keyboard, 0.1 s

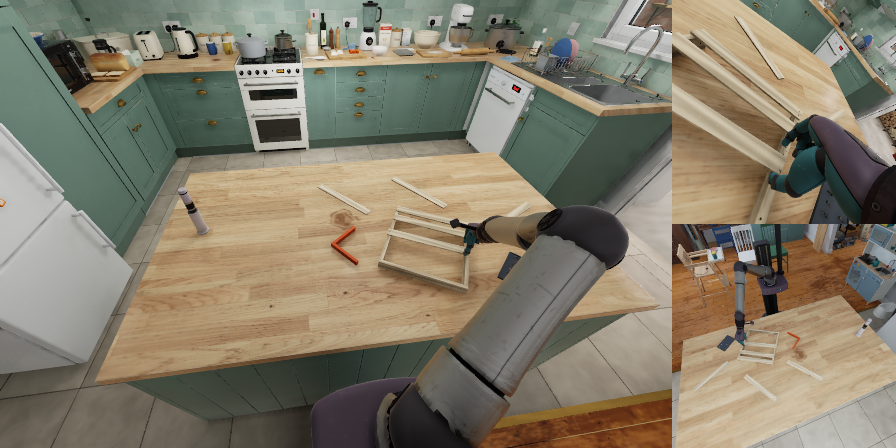R 471 729 612, 0 100 0, 34 0 94, 29, tips 15 17 124, 15 77 125, 6 44 74, -10 40 66, -21 39 60. Base. Camera 789, 0 71 71, 100 0 0

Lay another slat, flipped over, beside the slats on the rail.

> a1 f5 x1
